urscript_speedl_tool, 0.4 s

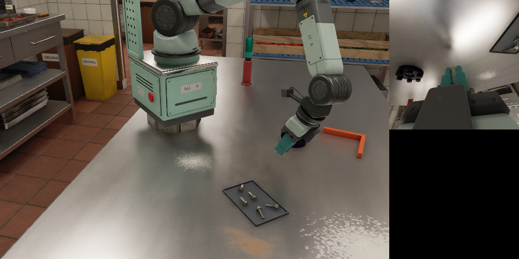R 246 489 833, -32 89 32, -70 0 -71, 13. Camera 1318, 0 46 89, 100 0 0

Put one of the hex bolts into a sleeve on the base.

speedl(in_tool([-0.070, -0.149, 0.005, 0.03, 0.72, 0.10]), a=5)
rq_move(255)
